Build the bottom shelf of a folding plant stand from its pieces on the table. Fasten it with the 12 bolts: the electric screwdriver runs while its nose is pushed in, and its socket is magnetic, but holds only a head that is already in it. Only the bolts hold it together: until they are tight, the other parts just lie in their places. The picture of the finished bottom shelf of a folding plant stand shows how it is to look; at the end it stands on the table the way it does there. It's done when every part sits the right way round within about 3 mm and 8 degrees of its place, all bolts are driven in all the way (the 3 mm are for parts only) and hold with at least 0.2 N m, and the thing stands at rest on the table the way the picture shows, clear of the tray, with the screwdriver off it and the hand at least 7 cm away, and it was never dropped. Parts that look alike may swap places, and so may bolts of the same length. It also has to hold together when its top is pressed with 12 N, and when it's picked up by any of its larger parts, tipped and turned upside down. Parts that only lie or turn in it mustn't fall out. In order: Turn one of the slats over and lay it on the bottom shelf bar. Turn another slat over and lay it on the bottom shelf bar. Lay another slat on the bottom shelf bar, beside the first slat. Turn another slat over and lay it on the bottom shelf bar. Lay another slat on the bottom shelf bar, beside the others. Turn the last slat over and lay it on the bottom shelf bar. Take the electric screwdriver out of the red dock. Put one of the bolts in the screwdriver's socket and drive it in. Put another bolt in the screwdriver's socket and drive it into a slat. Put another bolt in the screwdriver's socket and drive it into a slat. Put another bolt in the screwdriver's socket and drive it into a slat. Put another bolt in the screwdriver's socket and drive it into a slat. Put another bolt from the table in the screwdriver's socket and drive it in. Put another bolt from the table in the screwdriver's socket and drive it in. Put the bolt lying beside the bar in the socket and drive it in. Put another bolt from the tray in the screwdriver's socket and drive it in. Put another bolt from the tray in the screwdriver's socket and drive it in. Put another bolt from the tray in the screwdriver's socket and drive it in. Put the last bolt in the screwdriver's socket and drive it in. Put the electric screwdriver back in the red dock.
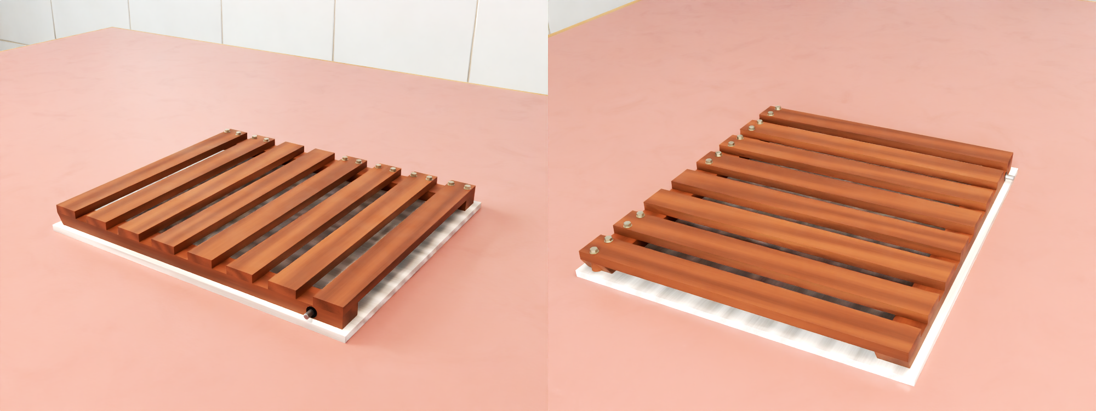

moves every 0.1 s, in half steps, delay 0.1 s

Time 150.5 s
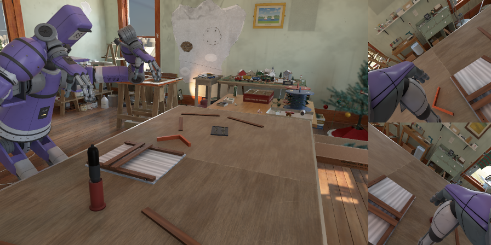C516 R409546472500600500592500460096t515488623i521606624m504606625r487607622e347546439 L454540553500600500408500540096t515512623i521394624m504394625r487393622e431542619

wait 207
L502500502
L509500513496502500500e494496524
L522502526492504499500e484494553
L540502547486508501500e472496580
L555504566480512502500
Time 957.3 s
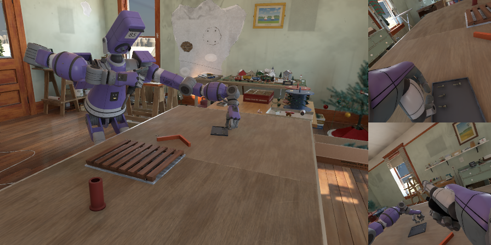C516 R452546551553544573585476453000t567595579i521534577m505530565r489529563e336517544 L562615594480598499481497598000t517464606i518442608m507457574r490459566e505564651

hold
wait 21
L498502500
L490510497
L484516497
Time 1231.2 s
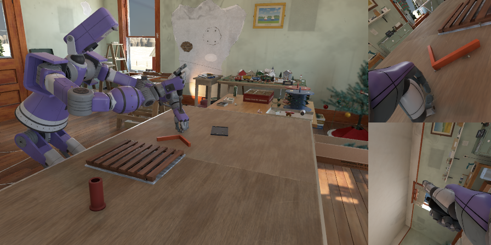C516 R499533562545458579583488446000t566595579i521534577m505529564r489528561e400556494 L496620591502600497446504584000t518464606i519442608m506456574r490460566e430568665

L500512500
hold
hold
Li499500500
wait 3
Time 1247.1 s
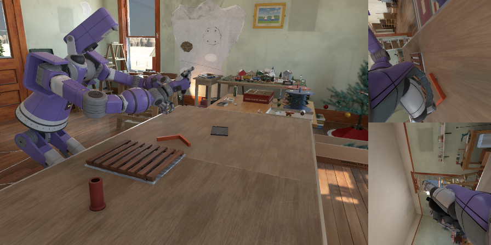C516 R503533580530443576594504466000t566595579i521534577m505529564r489528561e410562509 L482594604561557445575480563000t519460606i521448608m506455563r490457556e416566690

R508520553516484505500
R503530542510490505500e513508535
R498538532504496502500
R496534524
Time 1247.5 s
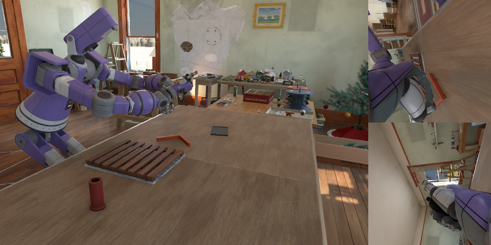C516 R505537593522433571597512481000t566595579i521534577m505529564r489528561e414565520 L482594604561557445575480563000t519460606i521448608m506455563r490457556e416566690

R497524516
R497512508
hold
hold
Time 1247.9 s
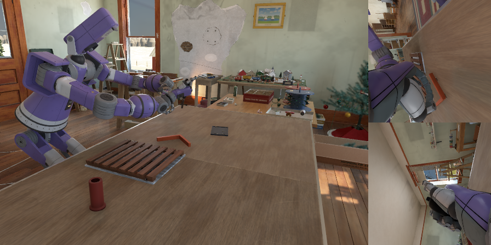C516 R505543597522432570598512481000t566595579i521534577m505529564r489528561e414567523 L482594604561557445575480563000t519460606i521448608m506455563r490457556e416566690

hold
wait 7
Li500509495
hold
hold
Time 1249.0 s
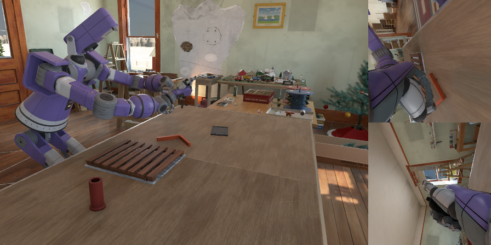C516 R505543596522432570597512481000t566595579i521534577m505529564r489528561e414567523 L482594604561557445575480563000t519460606i521448608m506455563r490457556e416566690

Li501508495
hold
hold
Li497509493
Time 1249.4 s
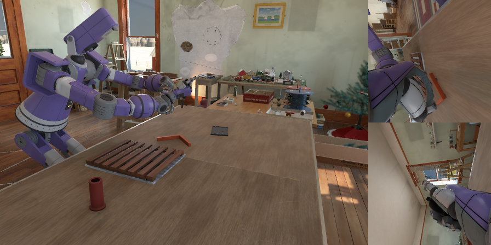C516 R505543596522433570597512481000t566595579i521534577m505529564r489528561e414567523 L482594604561557445575480563000t521461606i524449608m506455563r490457556e416566690

Li497509493
hold
Li499509495
Li501507496
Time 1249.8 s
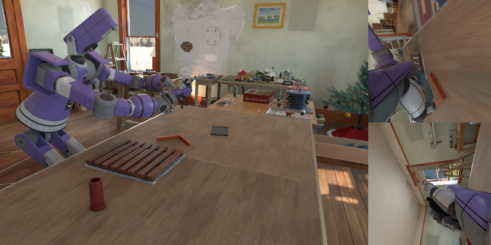C516 R505543596522433570597512481000t566595579i521534577m505529564r489528561e414567523 L482594604561557445575480563000t519460606i520448608m506455563r490457556e416566690

hold
Li501508495
Lt500490494
hold
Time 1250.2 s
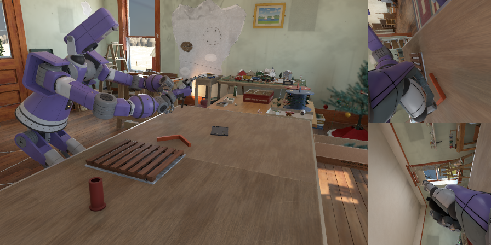C516 R505543596522433570597512481000t566595579i521534577m505529564r489528561e414567523 L482594604561557445575480563000t521460606i519448608m506455563r490457556e416566690

hold
Li502507495
hold
Li501508495
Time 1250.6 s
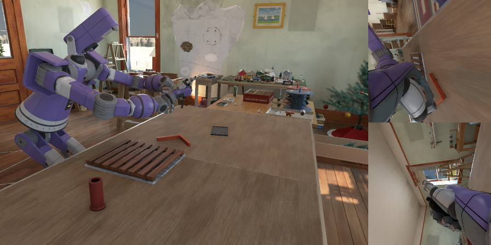C516 R505543596522432570597512481000t566595579i521534577m505529564r489528561e414567523 L482594604561557445575480563000t521460606i520448608m506455563r490457556e416566690

Li498509494
Lt501491495i497508495
Li500507496m500500501
Lt502490494r500500501
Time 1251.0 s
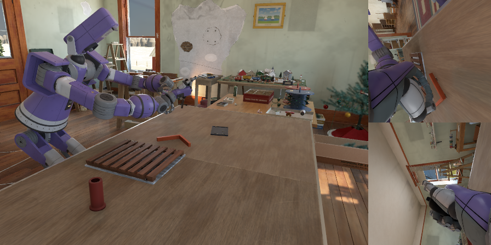C516 R505543596522432570597512481000t566595579i521534577m505529564r489528561e414567523 L482594604561557445575480563000t519460606i520448608m506455563r490457556e416566690

Li499509493
hold
Lm500500499r500500499
Lt500491495i502509494
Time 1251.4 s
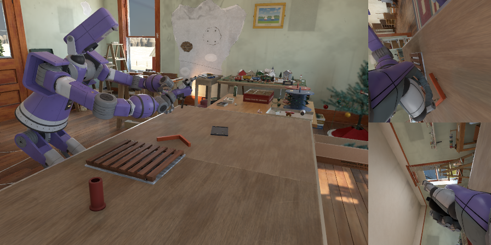C516 R505543596522432570597512481000t566595579i521534577m505529564r489528561e414567523 L482594604561557445575480563000t519458605i519449607m506455563r490457557e416566690

hold
hold
hold
hold
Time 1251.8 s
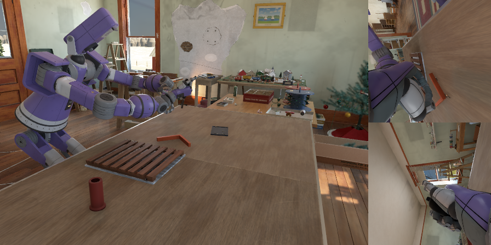C516 R505543596522432570597512481000t566595579i521534577m505529564r489528561e414567523 L482594604561557445575480563000t518458605i520449608m506455563r490457555e416566690

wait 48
R500496500
R502486496500498500500
R505470488
R506452478500500500500
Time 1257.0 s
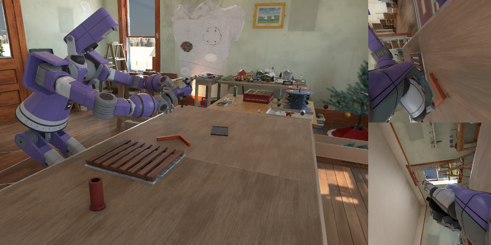C516 R505542596521432570598512482000t566595579i521534577m505529564r489528561e414567522 L482594604561557445575480563000t518458605i520449608m506455563r490457555e416566690

R506446474
R506458478e501476482
R503472486
hold
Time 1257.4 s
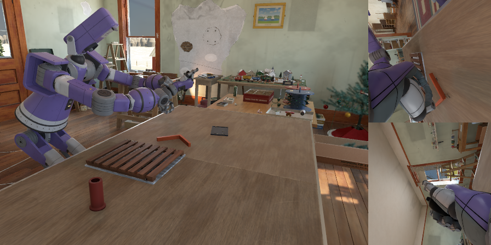C516 R506531591521432570598512482000t566595579i521534577m505529564r489528561e414562518 L482594604561557445575480563000t518458605i520449608m506455563r490457555e416566690

R500496498
hold
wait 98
R498498498 L500502498500496502500t500493496i501507495m500500502r500500501
R496498494498500500500 L500502496496490504500t500499499i500500498m500501506r500501505
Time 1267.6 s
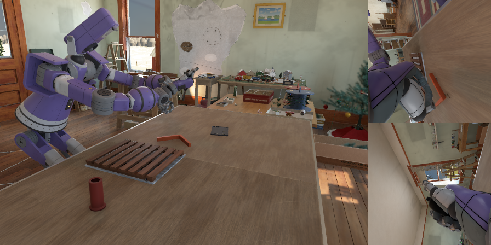C516 R506531591521432570598512482000t566595579i521534577m505529564r489528561e414562518 L482594604561557445575480563000t518458605i520449608m506455563r490457555e416566690

R489500483494500500500 L503502492493480508500t499504501i499495500m500502508r500502508e493498508
R484500475490498497500 L503504488489472511500t499506501i497493501m500500506r500501507
R479502460488498497500 L501504484487468513500i499495501m500500506r500501505
R474504450484498497500 L501506484487466513500i499497500r500501504
